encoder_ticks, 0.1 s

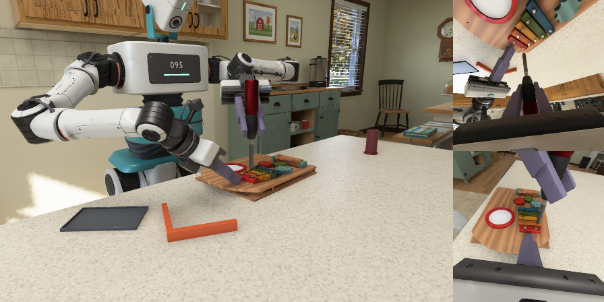R joints 59 42 -61 82 -70 66 -64, 526 -85 40, 2 77 -64, 100 -2 1, 0. L joints 87 27 -86 110 -136 59 -121, 560 -56 163, 66 -47 -59, 59 81 0, 29. Torso joints 249. Base. Camera 1026 -543 283, -73 63 -25, 66 75 -2
2717,2527,1351,2984,1256,2798,1321,0,3038,2351,1065,3301,502,2718,674,29,249,0,0,2048

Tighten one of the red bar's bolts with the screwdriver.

2716,2526,1348,2983,1253,2798,1323,4,3038,2351,1066,3302,504,2719,673,0,249,0,0,2048
